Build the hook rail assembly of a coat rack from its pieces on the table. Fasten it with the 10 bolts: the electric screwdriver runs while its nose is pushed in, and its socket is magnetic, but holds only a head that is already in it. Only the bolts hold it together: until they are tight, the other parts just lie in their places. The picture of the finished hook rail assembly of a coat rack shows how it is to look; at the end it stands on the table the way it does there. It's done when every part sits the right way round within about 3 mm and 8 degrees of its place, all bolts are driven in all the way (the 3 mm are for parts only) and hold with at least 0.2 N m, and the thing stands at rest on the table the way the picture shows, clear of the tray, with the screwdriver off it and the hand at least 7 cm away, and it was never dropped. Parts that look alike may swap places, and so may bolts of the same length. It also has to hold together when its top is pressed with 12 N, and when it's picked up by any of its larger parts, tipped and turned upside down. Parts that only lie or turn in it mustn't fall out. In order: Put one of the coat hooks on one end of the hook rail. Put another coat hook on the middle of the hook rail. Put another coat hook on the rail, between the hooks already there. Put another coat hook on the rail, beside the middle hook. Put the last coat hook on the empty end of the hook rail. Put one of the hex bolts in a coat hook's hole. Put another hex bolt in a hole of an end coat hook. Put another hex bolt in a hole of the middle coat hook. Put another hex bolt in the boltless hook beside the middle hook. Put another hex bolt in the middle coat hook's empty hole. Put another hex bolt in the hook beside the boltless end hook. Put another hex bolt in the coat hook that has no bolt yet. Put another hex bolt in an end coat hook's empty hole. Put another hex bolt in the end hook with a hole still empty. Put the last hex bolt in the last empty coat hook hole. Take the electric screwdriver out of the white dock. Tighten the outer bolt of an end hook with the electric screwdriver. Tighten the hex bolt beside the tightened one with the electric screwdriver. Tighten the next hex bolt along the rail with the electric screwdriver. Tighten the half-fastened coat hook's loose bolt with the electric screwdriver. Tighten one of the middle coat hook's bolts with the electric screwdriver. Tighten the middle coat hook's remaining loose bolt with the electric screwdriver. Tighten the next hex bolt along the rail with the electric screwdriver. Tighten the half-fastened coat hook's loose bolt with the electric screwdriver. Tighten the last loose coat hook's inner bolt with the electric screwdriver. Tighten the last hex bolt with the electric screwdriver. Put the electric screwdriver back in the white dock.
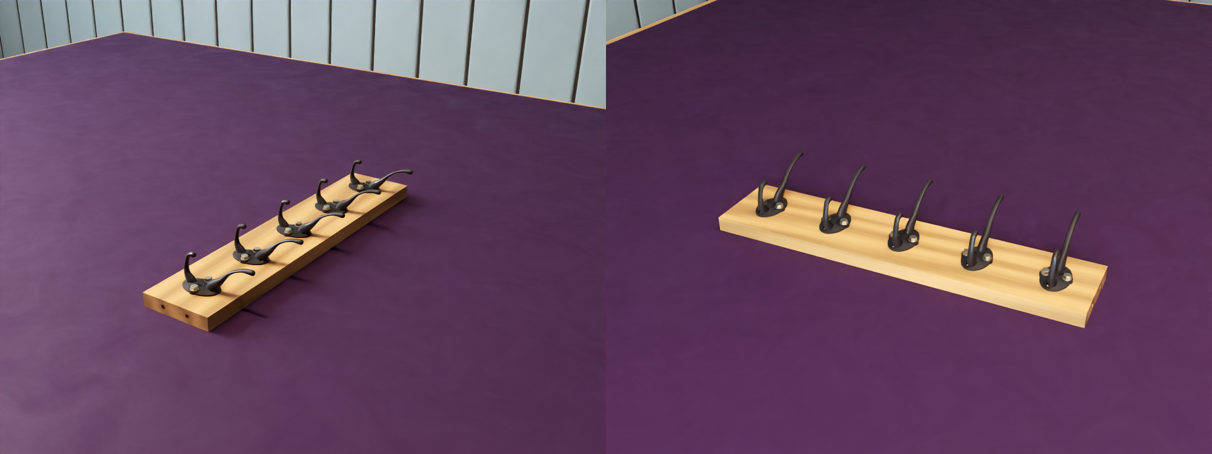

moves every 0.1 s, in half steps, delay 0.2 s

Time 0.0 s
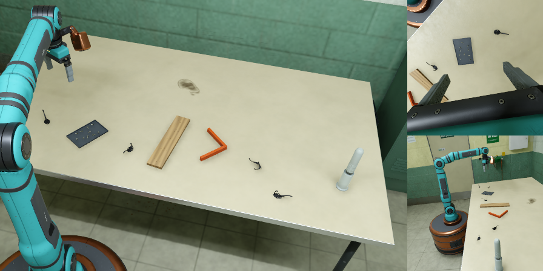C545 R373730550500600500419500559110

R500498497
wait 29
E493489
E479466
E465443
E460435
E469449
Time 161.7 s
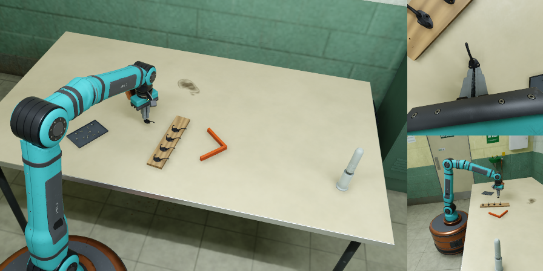C545 R452790560500600500432500427004

R618498520500456500500
R603498518499464498500
R587498516501474497500
R564496511501484497500
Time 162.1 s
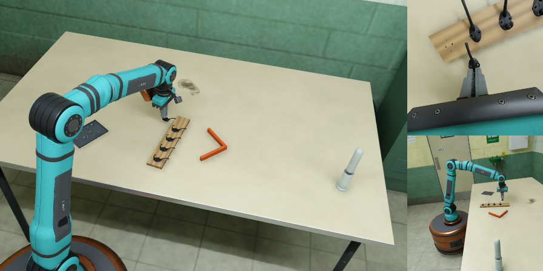C545 R471790564499600501455500411004

R543498506
R527496503
hold
hold
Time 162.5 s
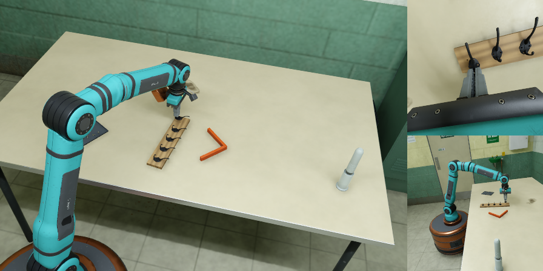C545 R483790566500600501466501406004

hold
hold
hold
hold
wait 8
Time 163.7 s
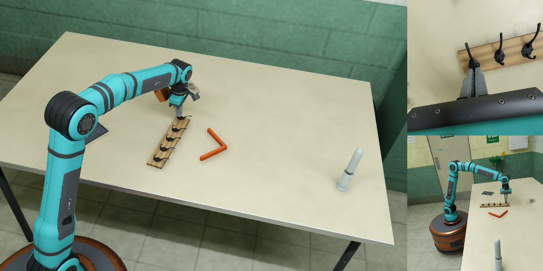C545 R485790567501600501466501406004

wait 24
R499500498
R499502498
R500506500
R500508500
R497512499
R497514499
R497516499
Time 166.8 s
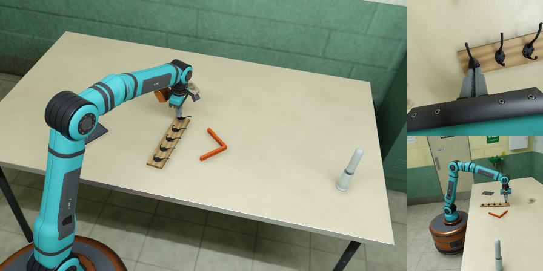C545 R485791567501600501466501406004

R497516499
R499514498
R499510498
R500506500
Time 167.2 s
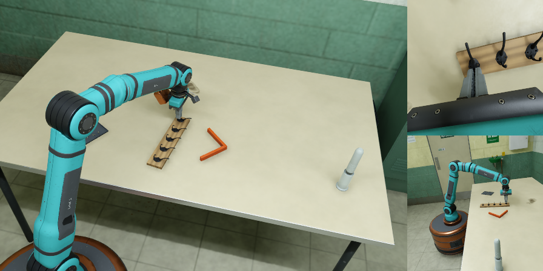C545 R485793567501600501466501406004

hold
hold
hold
hold
hold
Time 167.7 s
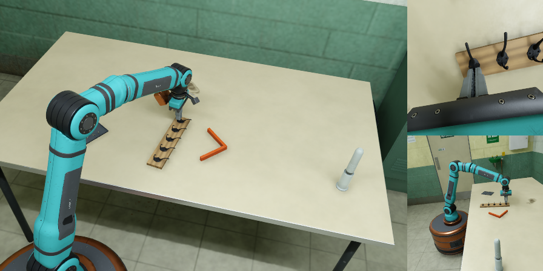C545 R485795567500600501466501406004

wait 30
R500500500
hold
R501500502
hold
R500500500
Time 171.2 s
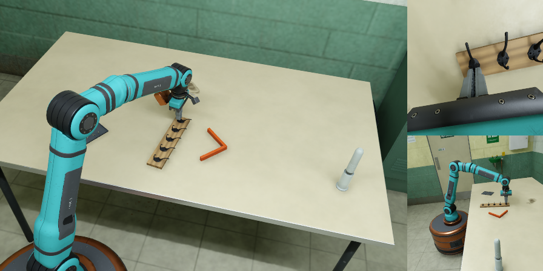C545 R485795567501600501466501406004

hold
hold
hold
hold
hold
hold
hold
hold
R499498498500500500500
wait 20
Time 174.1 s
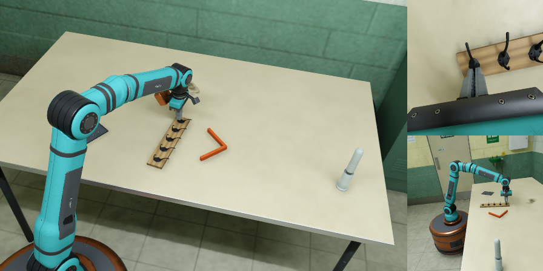C545 R485795567500600500466501406004

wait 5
R499498498500500500508
hold
hold
hold
hold
R498492501
R498488501
R498478501
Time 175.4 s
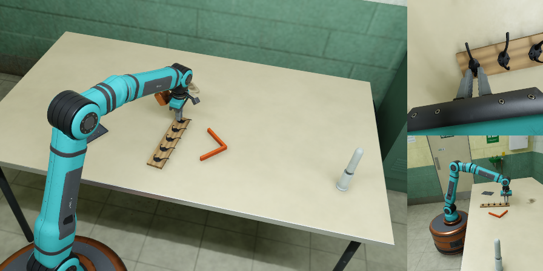C545 R485795567500600500466500406012

R499470498
R499468498
R499468498
R497476499
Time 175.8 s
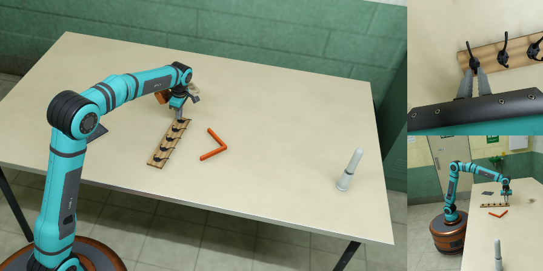C545 R485793568500600500466500406012

R497482499
hold
hold
hold
